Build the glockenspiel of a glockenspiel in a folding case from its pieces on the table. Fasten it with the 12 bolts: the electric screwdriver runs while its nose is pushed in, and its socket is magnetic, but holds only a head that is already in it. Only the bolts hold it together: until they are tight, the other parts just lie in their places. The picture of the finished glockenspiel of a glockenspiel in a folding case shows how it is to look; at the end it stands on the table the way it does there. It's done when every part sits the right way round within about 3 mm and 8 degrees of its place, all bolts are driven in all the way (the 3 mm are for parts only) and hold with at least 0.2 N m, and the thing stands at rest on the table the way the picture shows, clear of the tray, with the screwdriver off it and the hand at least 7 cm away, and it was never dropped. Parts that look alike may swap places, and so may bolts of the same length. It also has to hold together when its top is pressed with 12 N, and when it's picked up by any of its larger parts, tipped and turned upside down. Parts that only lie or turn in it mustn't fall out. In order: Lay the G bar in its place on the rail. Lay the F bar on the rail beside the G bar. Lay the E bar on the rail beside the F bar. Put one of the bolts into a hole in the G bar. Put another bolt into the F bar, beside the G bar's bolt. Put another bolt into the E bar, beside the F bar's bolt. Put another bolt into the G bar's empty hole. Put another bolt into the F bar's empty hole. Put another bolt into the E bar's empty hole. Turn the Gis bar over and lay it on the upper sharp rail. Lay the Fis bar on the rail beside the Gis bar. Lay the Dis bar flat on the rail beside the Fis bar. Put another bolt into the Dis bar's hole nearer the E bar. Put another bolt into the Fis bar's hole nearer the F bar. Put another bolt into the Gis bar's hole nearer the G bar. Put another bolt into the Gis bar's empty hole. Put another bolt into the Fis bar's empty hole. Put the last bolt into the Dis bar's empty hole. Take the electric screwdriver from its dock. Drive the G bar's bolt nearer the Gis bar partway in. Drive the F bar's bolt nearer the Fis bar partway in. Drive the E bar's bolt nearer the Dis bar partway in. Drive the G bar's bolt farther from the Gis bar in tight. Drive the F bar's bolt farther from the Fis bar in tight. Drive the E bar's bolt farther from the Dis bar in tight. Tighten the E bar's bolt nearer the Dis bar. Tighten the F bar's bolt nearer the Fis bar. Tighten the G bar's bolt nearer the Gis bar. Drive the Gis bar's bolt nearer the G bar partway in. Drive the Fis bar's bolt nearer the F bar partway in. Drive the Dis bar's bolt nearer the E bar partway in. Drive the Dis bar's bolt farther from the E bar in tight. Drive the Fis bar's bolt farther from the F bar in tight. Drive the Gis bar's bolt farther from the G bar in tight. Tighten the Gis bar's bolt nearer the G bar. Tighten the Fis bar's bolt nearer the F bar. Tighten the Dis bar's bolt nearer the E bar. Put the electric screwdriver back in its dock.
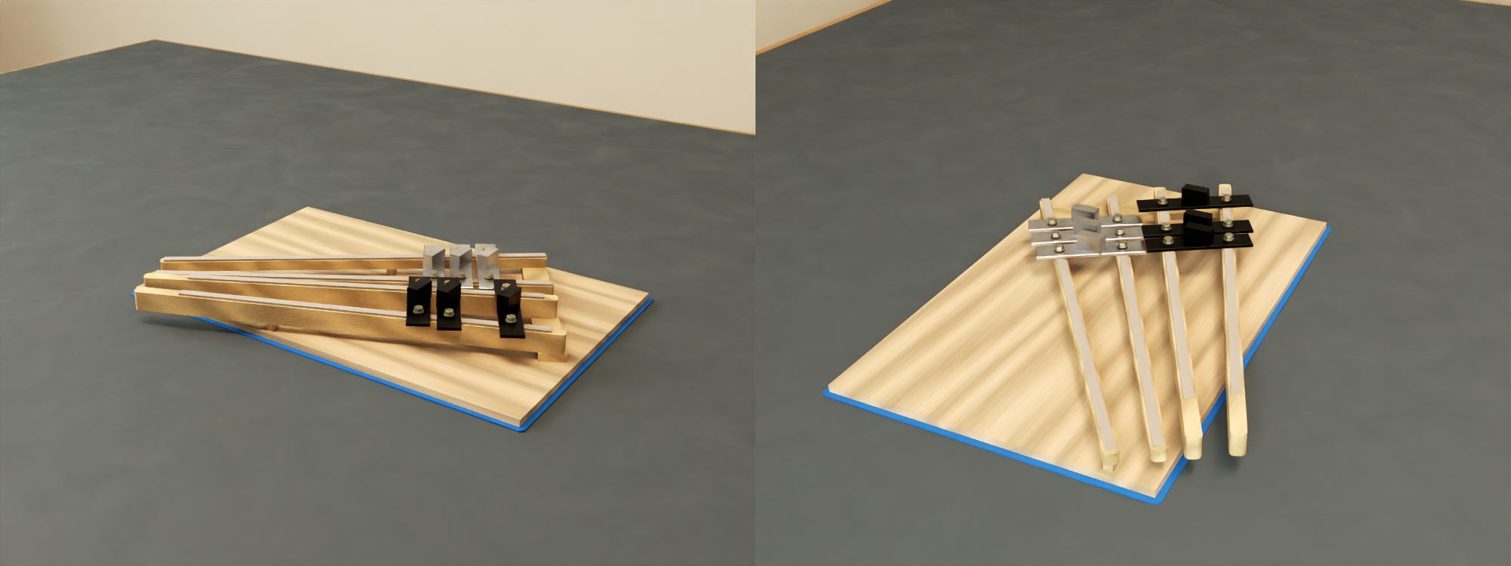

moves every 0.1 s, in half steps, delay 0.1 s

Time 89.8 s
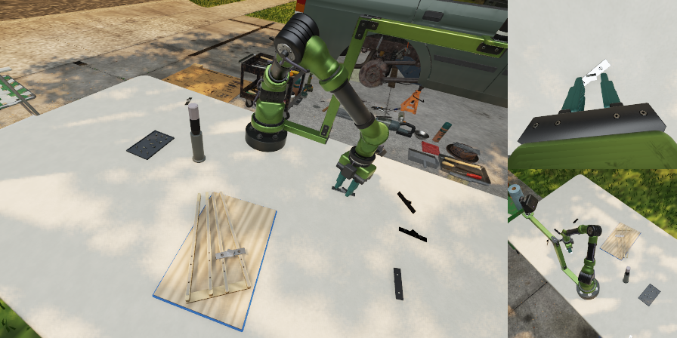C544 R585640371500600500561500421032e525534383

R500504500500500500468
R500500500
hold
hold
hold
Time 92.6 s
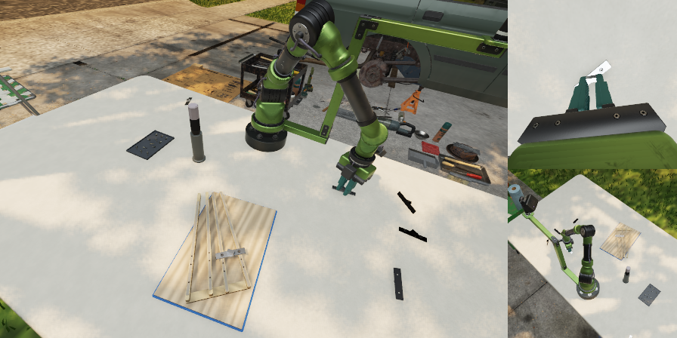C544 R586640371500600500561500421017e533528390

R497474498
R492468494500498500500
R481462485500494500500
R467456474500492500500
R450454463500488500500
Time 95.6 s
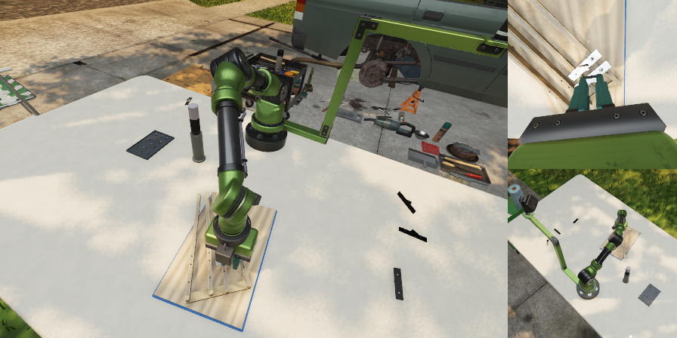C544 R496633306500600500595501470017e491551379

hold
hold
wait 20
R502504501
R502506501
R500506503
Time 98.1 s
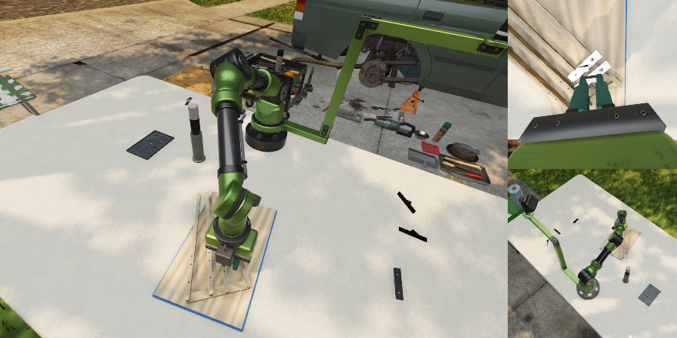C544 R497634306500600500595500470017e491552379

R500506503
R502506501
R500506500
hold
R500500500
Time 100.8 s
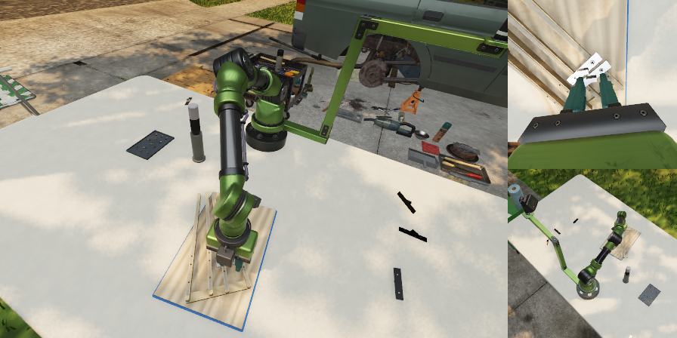C544 R497636306500600500595500470026e492551378

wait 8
Re511492499
hold
hold
hold
hold
hold
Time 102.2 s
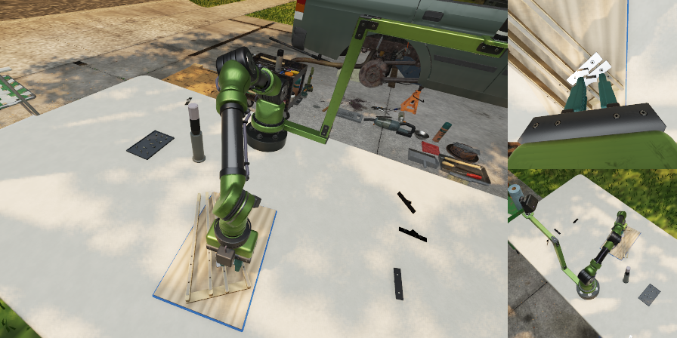C544 R497636306500600500595500470026e494550378

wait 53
R500496500
R500490500
R500484500
R499480502
R498474506
R495468516500502500506
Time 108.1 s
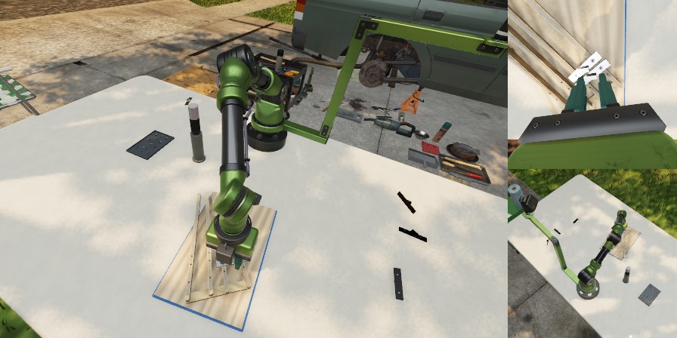C544 R497633306500600500595500470026e494549379

R489464530500504500500
R483460548500506500500
R477456566500508500500
R474452579500510500500
R473450583500512500500
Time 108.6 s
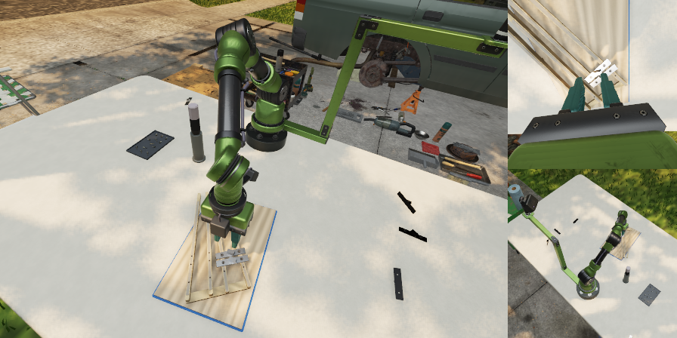C544 R493622317499600500594500465032e493537389

R472452585501512498500
R471452586501512498500
R472452585503514500500
R471454582502514501500
R473454580500514500500
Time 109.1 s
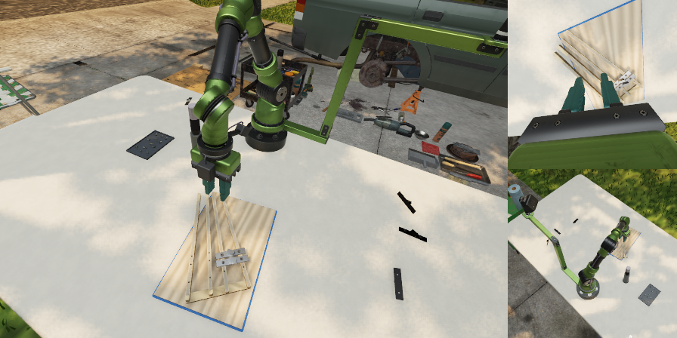C544 R485609339500600499589500454032e496521411

R474454579501516498500
R472454577503518500500
R471454576503518500500
R466456572501518498500
R461456569500520500500
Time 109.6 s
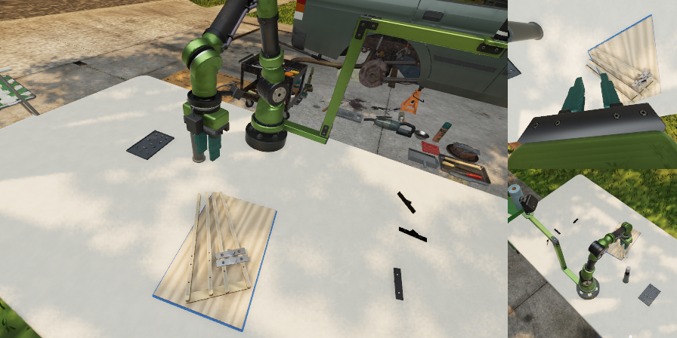C544 R478596361499600500581500441032e509513427

R457458565500522500500
R452460561501524498500
R449464559503526500500
R445470561502526501500
R442478564500528500500
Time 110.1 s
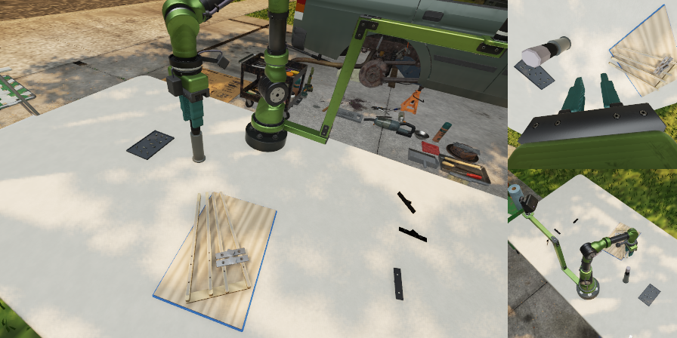C544 R465585379500600500566500425032e517511434

R443488570500530500500
R444494575502530501500
R447496580502530501500
R453500583500530500500
R459506585500530500500
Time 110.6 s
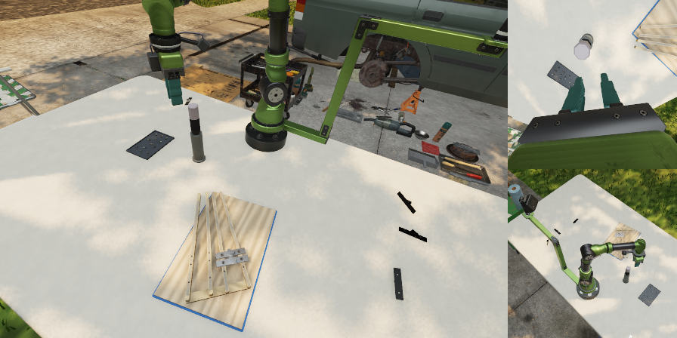C544 R450582398499600500543500410032e517511436

R463512586502530501500
R470518583502530501500
R477524581500528500500
R482532578500526500500
R488536577500524500500
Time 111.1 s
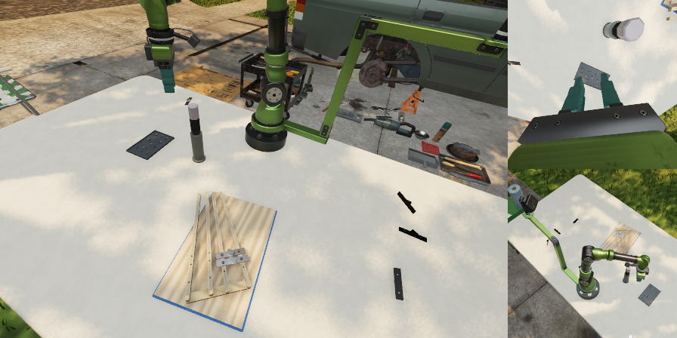C544 R441586421499600500517500401032e515511438

R492536578500524500500
R497538579502524501500
R500538578503526500500e488502499
R504536576500526500500
R508540580500526500500
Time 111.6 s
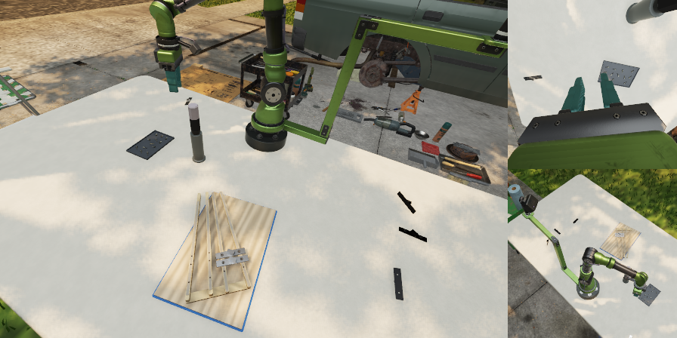C544 R439596442500600500493500400032e512511439

R510540581500526500500
R509538576500524500500e474504500
R505538578502522501500
R499538576503522500500
R492538578501522498500e440518496
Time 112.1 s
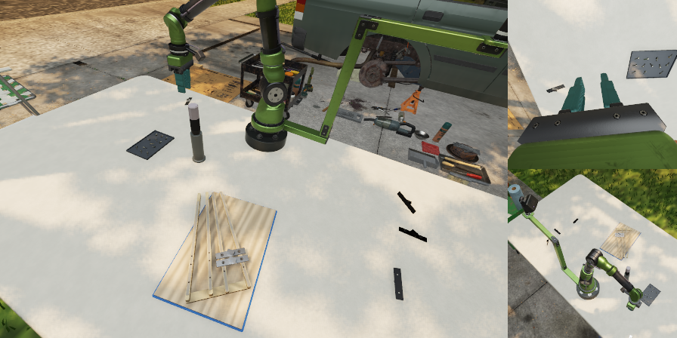C544 R441606463499600500471500404032e505512440

R482538578500518500500
R476538576502516501500e421532494
R477540578502518501500e414542493
R474540579502516501500e410552498
R473540580500514500500e411560507
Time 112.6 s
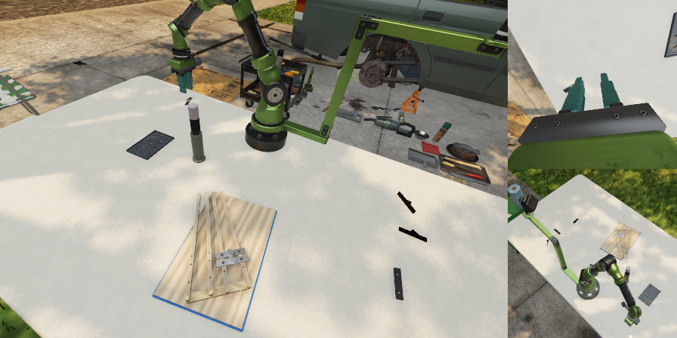C544 R437617485500600500454500411032e485520439

R474540579500514500500e418566514
R476538573502512501500e428568520
R479536560500510503500e442562518
R484532543500508503500e456552517
R489526527e470540509
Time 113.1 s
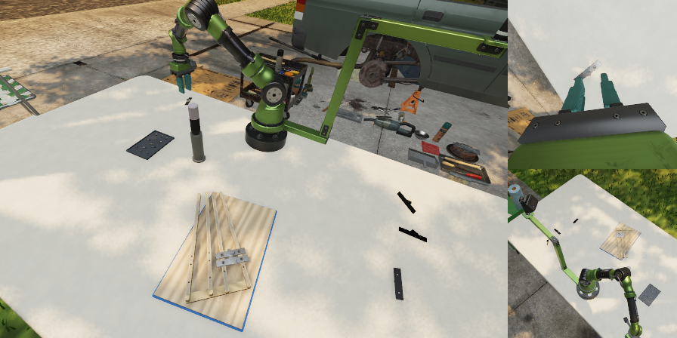C544 R430628505500600500443500418032e464538443

R495516513500502500500
R498508503e490514497
R499504502
hold
R500500500
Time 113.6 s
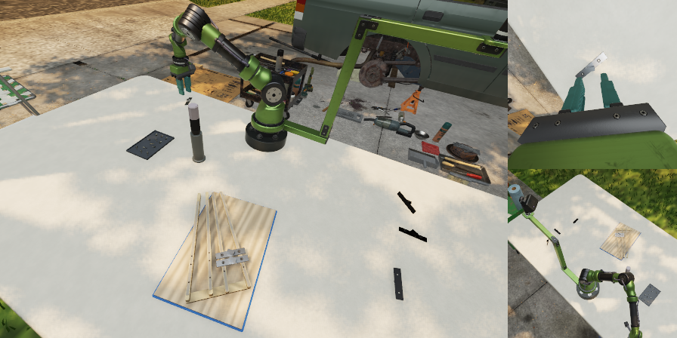C544 R429632509500600500441500419032e459544444

hold
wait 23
R501504498
R504510498
R506518499
R506522499
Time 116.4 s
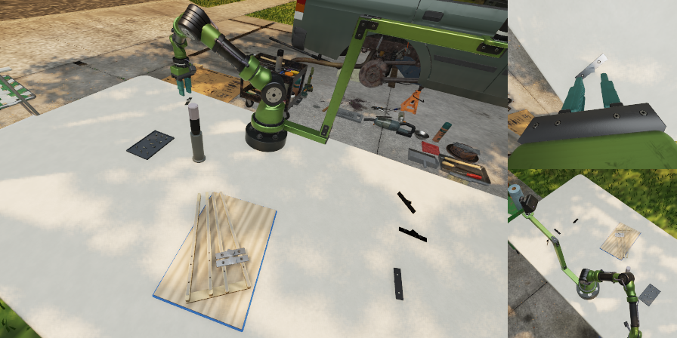C544 R429633508500600500441500419032e459544444

R506524499
R503524500
R503522500
R501518498
R500512500
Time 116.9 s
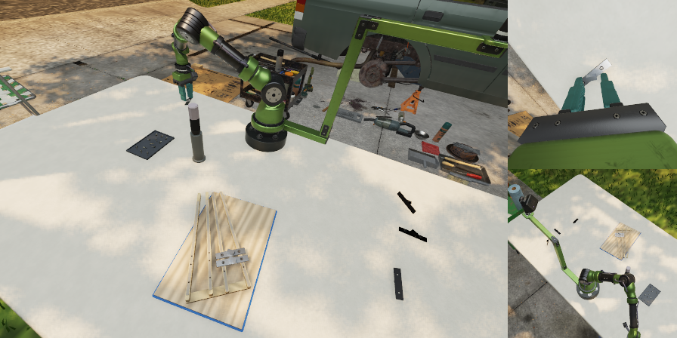C544 R430640508500600500441500419032e458547445

R500506500500500500468
hold
hold
hold
hold
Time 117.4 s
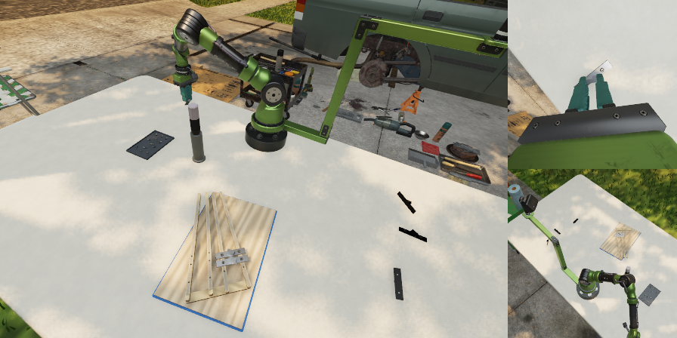C544 R430641508500600500442500419017e457547445

hold
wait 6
Re513482515
hold
hold
R500500500
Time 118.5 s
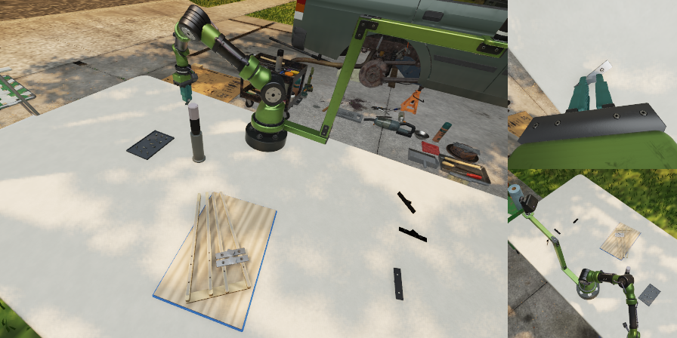C544 R430641508500600500441500419017e459545447

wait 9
R500498500
R500496500
R500490500e497502490
R500484500
R501478496
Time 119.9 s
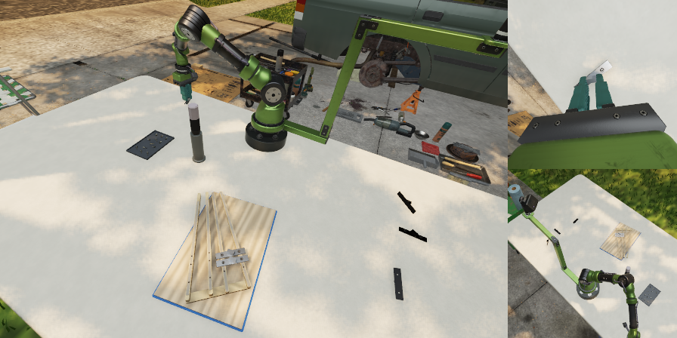C544 R430639508500600500441500419017e459545446

R503470492
R506468482500498500500
R510466465500494500500
R515464448500490500500
R522462433500488500500
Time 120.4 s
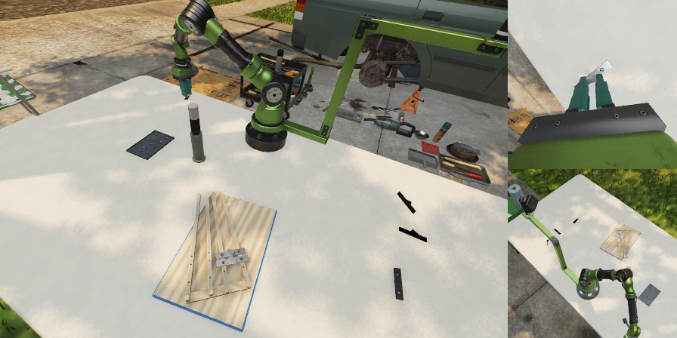C544 R432631502499600501444500417017e463539442

R526458424500486500500
R527456420500486497500
R527456417500484497500
R527456414498482499500
R523454412498480499500
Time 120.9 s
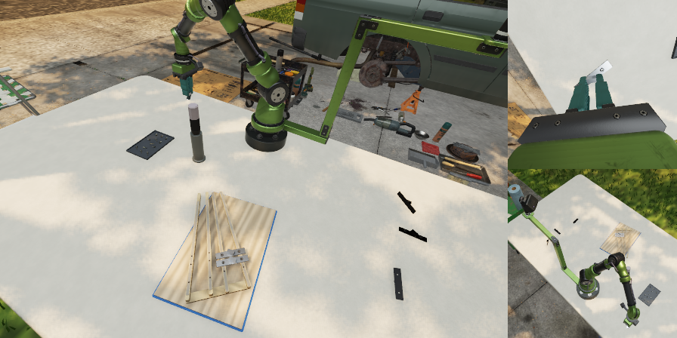C544 R439619481499600501456501410017e479526428

R517456414498478499500e579464470
R508458415498478499500
R497456416498476499500
R490456419501476498500
R489458420500476500500
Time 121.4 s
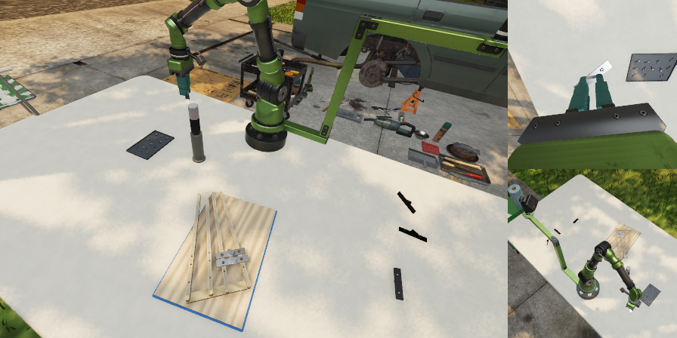C544 R441607458499600500476500403017e500516422

R489460420500474500500
R492458420500474500500
R499458420498474499500e534492509
R502458420498474499500
R506460421500476500500
